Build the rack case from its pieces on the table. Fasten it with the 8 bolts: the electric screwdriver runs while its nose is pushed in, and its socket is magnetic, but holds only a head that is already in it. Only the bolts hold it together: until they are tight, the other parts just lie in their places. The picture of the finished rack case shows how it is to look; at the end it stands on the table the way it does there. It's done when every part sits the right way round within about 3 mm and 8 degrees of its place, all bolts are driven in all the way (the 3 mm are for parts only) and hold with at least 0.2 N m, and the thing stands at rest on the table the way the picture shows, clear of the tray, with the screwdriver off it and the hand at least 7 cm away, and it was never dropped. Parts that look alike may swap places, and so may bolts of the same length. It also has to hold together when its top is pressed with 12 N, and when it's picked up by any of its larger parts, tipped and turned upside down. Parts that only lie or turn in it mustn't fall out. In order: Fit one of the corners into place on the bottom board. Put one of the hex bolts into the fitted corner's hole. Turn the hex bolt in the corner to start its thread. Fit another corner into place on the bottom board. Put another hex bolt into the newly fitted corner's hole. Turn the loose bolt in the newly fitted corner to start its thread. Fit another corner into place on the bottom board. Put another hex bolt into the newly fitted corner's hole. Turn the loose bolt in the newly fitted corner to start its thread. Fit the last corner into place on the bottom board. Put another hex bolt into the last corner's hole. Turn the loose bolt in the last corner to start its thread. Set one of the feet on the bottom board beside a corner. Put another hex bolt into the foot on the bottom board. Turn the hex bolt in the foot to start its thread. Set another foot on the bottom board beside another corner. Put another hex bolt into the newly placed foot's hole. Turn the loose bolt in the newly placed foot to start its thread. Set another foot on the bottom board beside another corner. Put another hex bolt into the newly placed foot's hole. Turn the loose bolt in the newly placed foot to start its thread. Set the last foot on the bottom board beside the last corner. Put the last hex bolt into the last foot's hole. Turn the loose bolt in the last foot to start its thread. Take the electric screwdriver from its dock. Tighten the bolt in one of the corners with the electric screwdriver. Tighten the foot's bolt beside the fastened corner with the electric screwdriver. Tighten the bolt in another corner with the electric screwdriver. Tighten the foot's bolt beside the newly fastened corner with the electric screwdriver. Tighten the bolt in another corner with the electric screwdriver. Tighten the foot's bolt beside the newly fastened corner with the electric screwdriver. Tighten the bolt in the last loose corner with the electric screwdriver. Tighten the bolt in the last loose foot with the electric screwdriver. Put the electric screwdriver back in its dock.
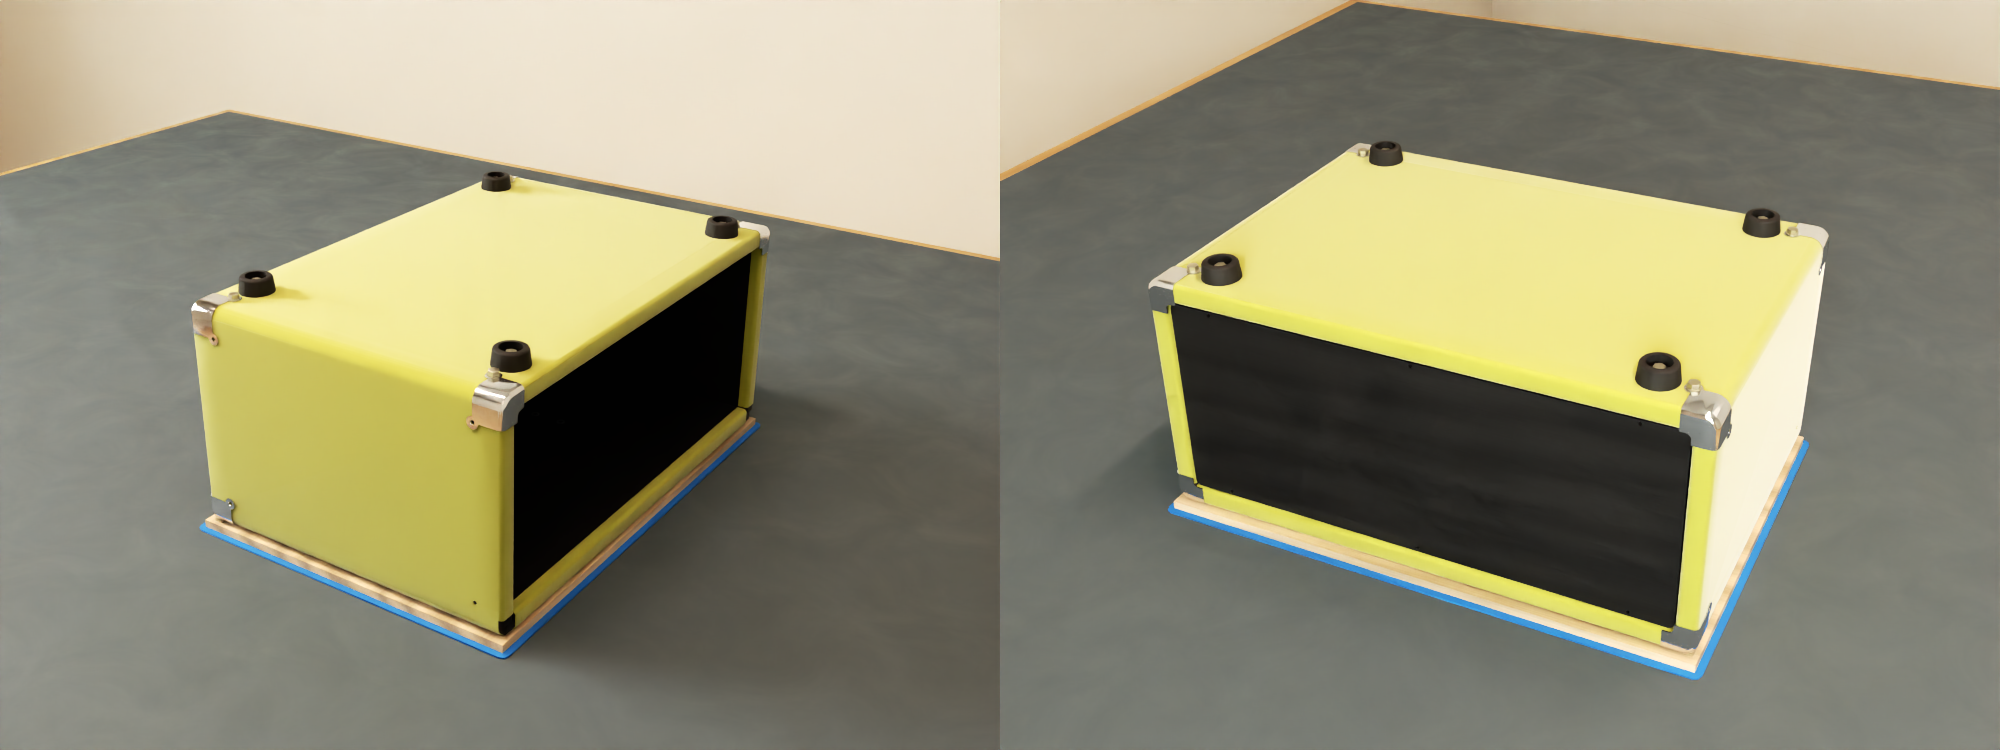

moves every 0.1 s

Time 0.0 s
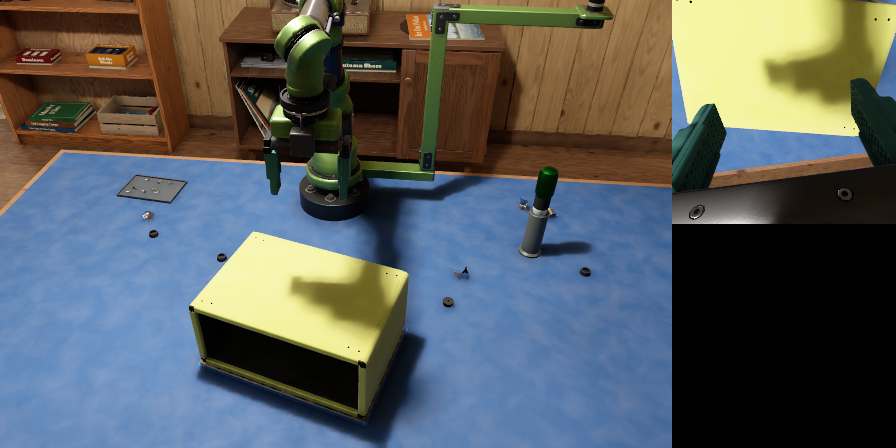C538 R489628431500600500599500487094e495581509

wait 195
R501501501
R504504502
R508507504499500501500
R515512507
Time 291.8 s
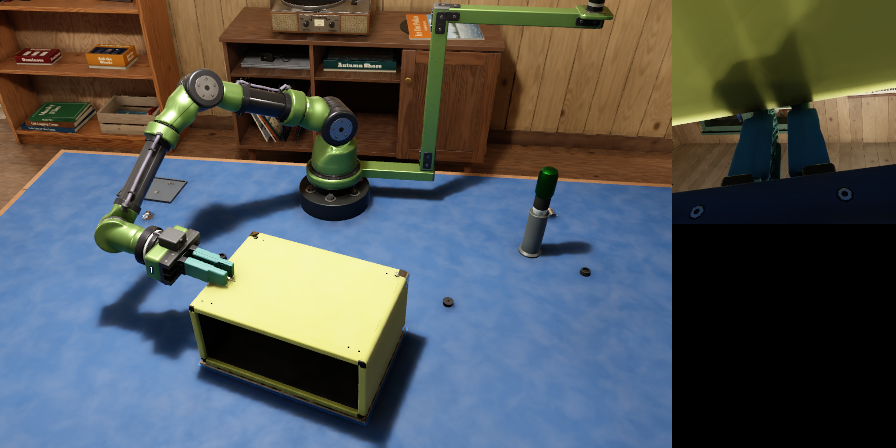C538 R454666428593512464536500593012e434620507

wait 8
R500502500500500501488
hold
hold
hold
hold
hold
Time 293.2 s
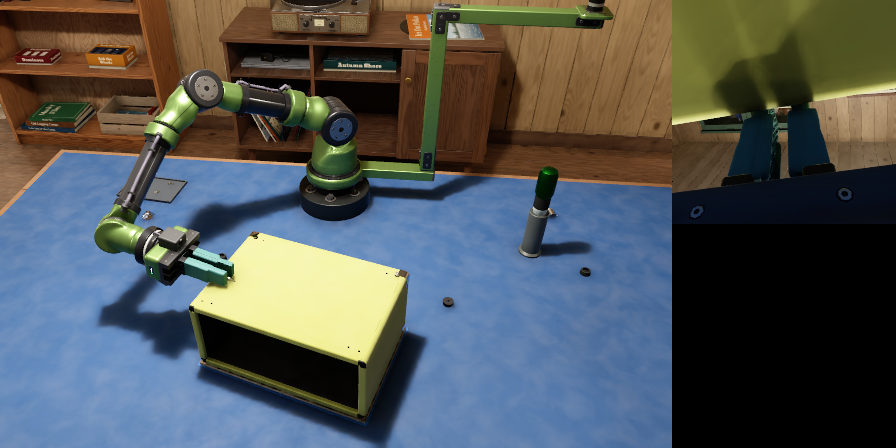C538 R454666428593511464536501593011e434620507

hold
hold
hold
R500500501
R501498501501500502500
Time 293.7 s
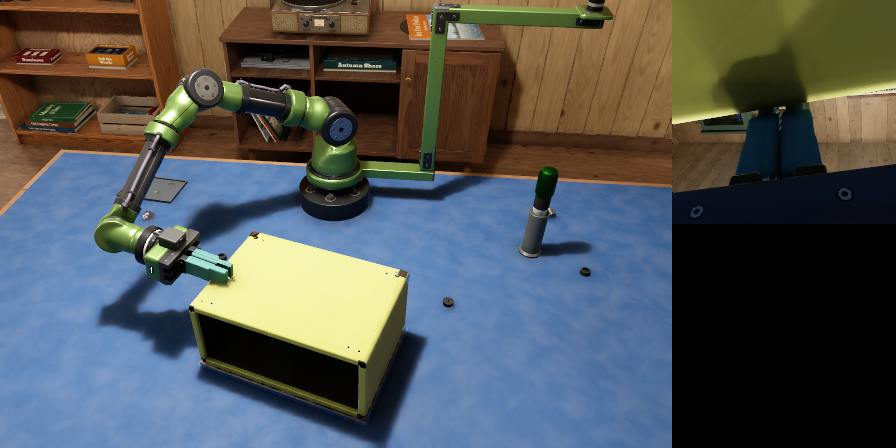C538 R454666428592512464536501593006e434620507

R502493503500499505500
R504488506499498509500e513476503
R506487511498497517500e524462503
R508488516497495525500
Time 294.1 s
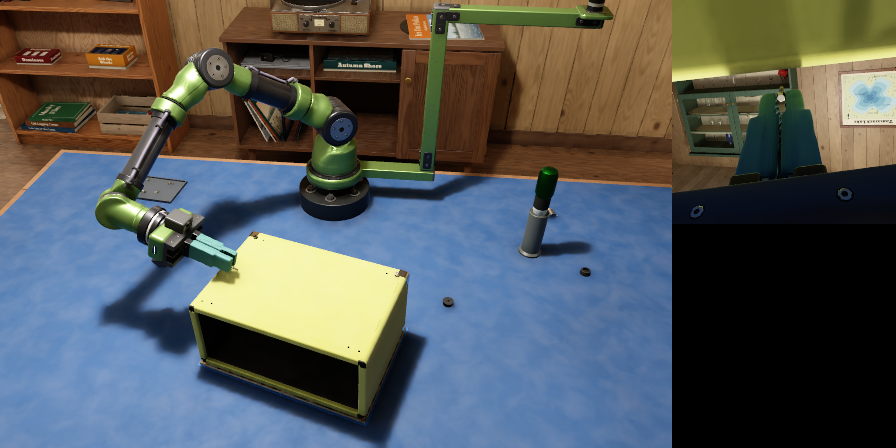C538 R457662431589529466532509594006e440610508

R508492520496493531500
R509497522496490534500
R508499524497488535500
R507500525499486534500
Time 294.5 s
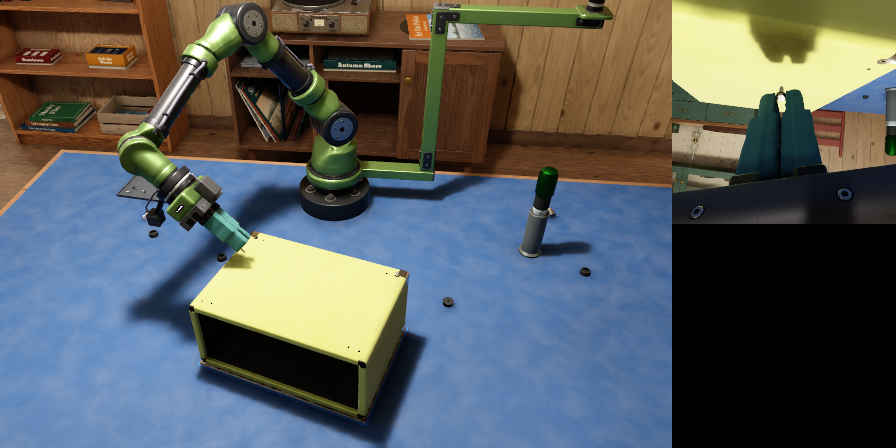C538 R460660441568569476508525597006e456591514

R507501526500485534500
R507501525501483533500
R506502525502483531500
R505504524504483529500
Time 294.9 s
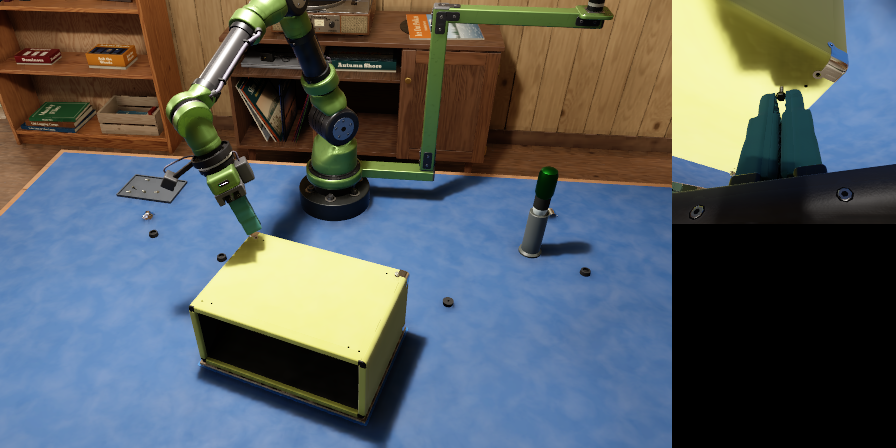C538 R463661452532594491473518595006e476580521

R505506520504485525500
R504507514504489518500
R502507508503494511500
R501506504502497505500
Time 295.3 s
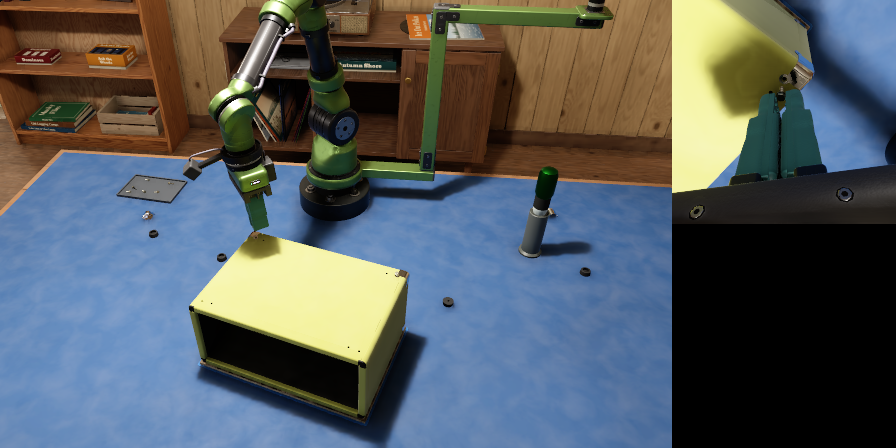C538 R464664458509600499457504590006e485577525

R501504501
R501502500500500500500
hold
hold
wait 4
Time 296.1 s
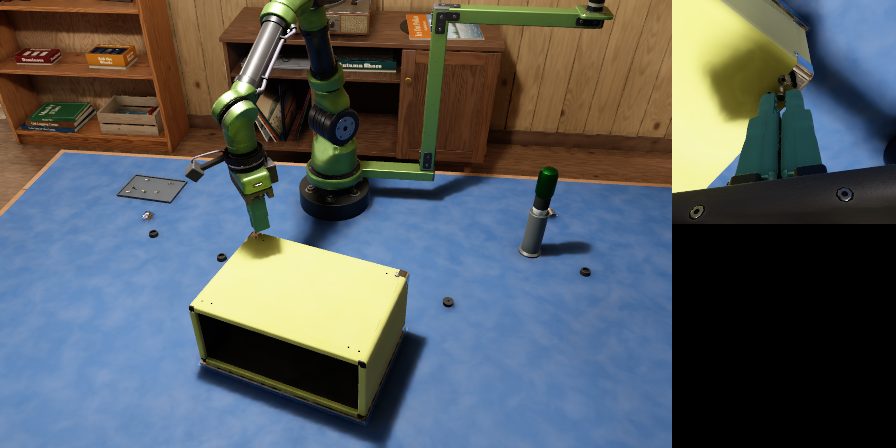C538 R465665458508600500457504590006e486577525

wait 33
R499500501499500501500
R498500501
R498501501
R500502500
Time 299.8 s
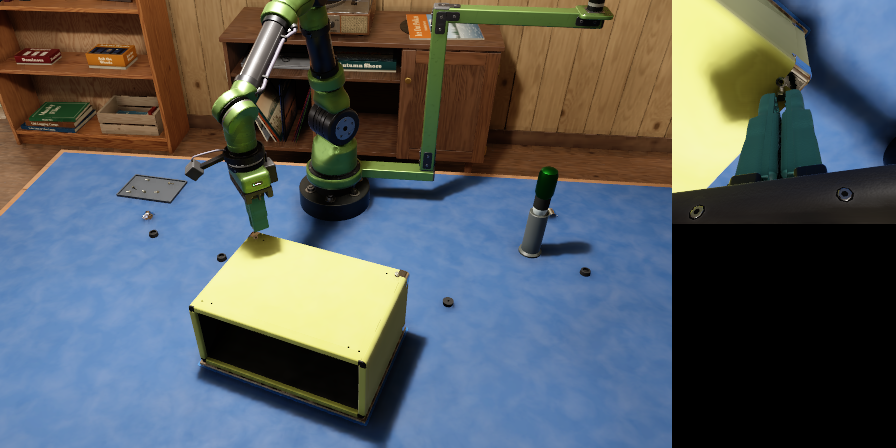C538 R464665458507600499457504590006e486577525

R501503500
R501503500
R500502500
R500502500
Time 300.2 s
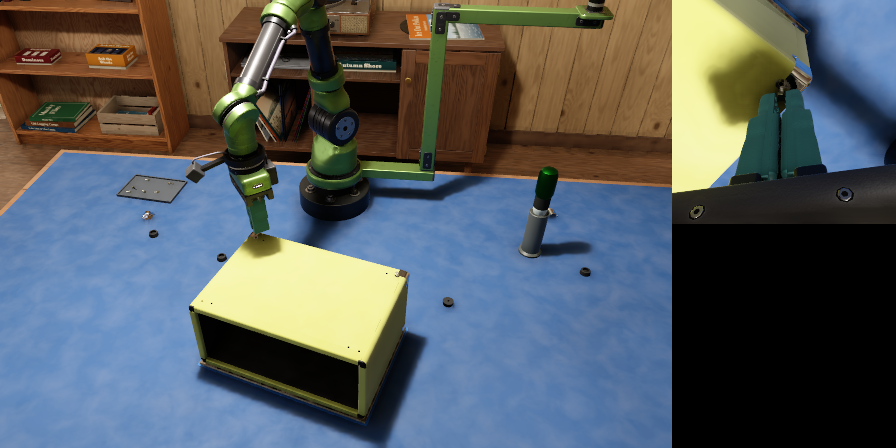C538 R464666458507600499457504590006e486577525

R500502500
R500502499
R500503499
hold
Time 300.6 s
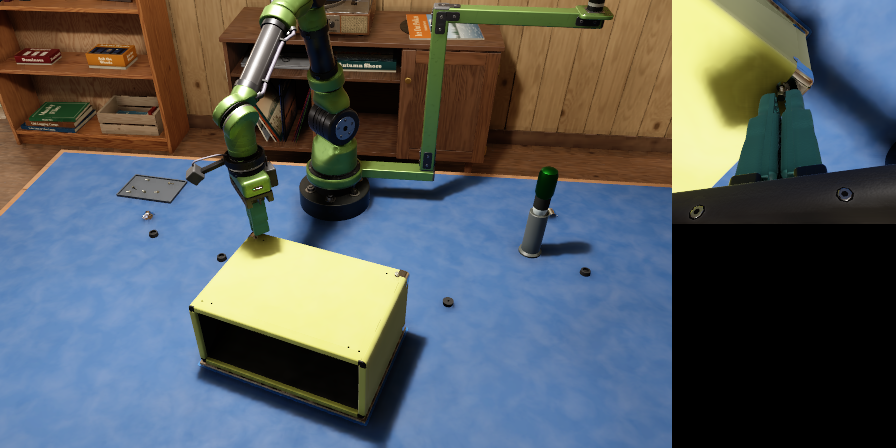C538 R464667458507600499457504590006e485577524

R500502500
R500502500
R500502500
R500502500
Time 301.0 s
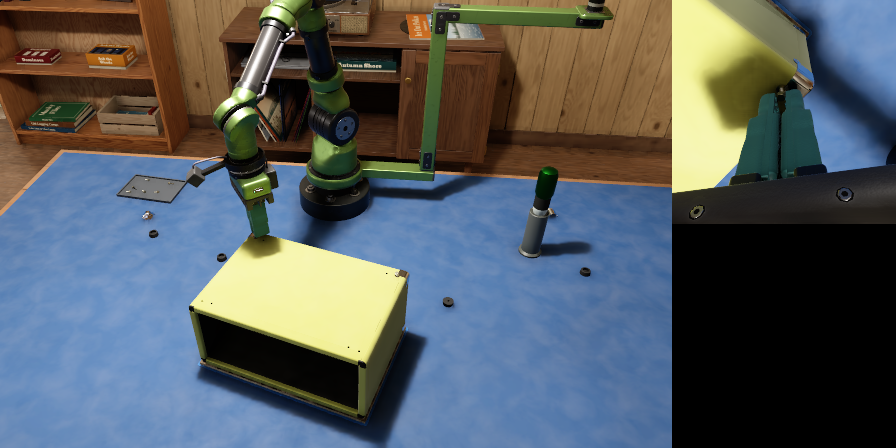C538 R464668458507600499457504590006e485577524

hold
hold
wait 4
R500501500502500500500
R500502500503500500500
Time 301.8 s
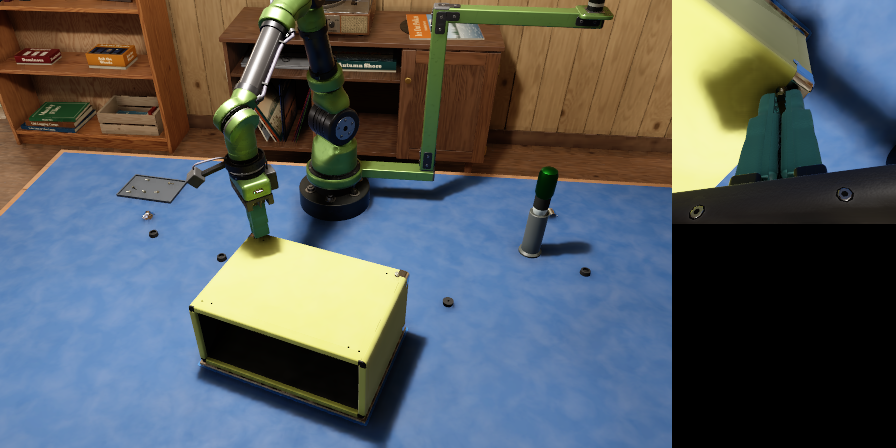C538 R464668458507600500457503590006e484578524

R500503500
R500503500
R500502499
R501502499
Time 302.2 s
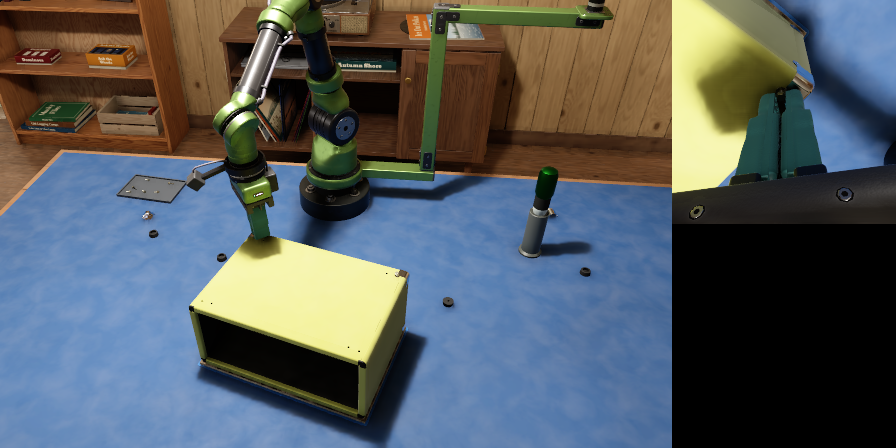C538 R464669458507600502457502590006e483578523

hold
R501502500
R501502501
hold
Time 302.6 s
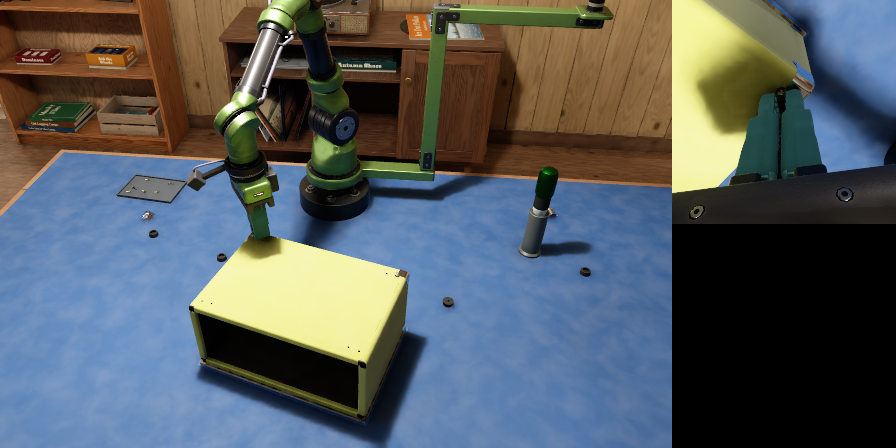C538 R464669458507600501457502590006e484578523

R500502501
hold
R499502501
hold
hold
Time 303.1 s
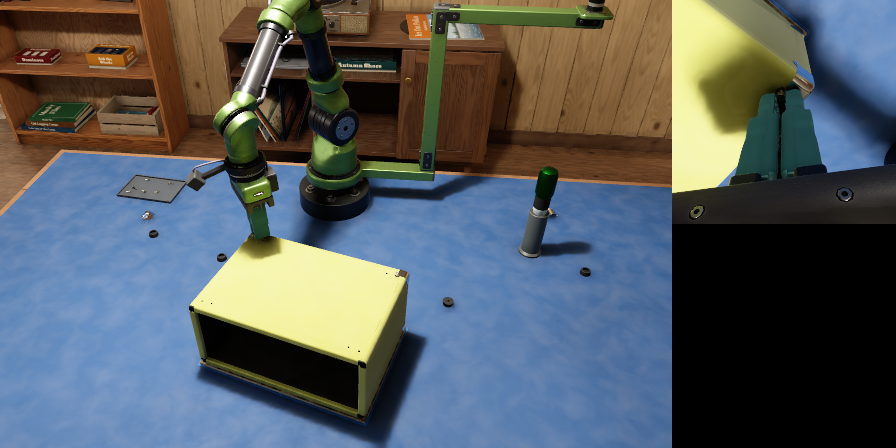C538 R464669458508600501456502590006e484578523

R499502500
hold
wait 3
R500502499
hold
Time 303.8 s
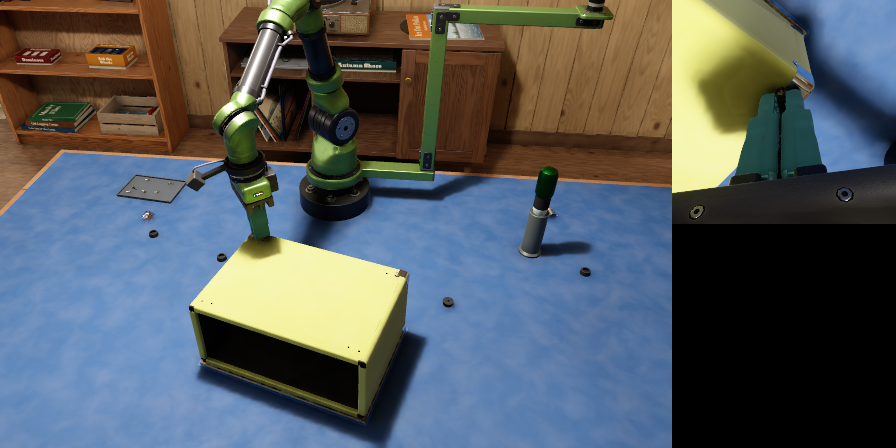C538 R464669458508600502457502590006e484578523

R500502500
hold
hold
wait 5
R500502500500497500500
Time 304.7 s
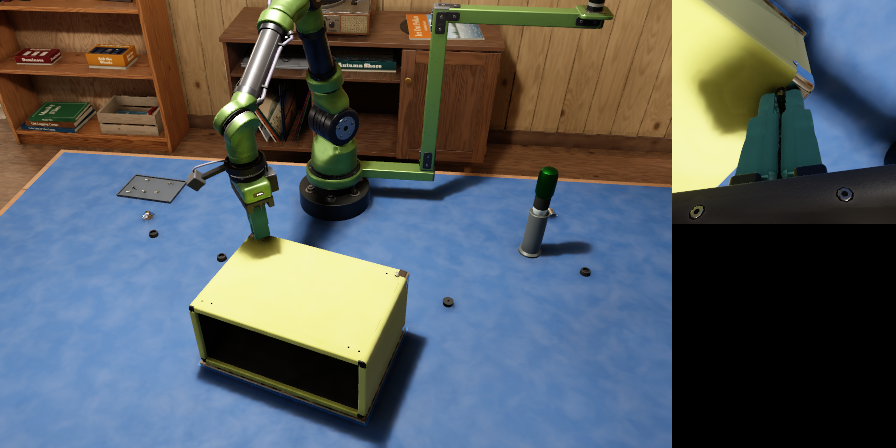C538 R464669458507600501457502590006e484578523

R499502501500487500500
R499502501500486500500
R500502499500511500500
R501502497500537500500
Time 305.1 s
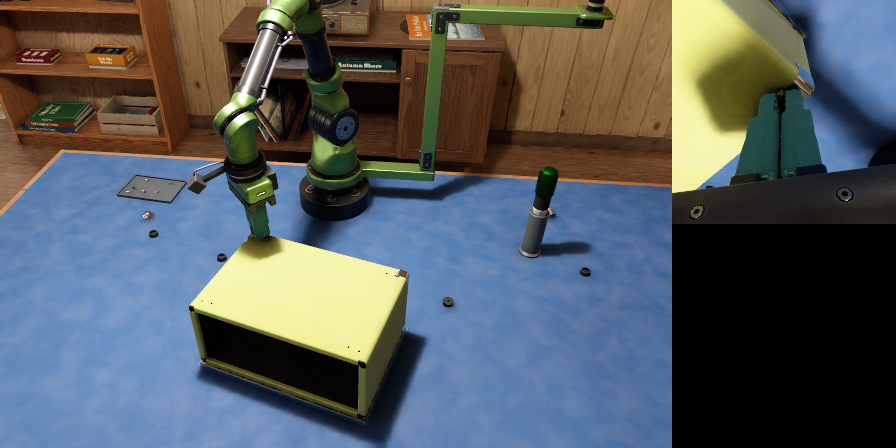C538 R464669458507600502453502588006e483578523

R501502496500547500500
R500502496500549500500
R499502496500550500500
R498502496500550500500
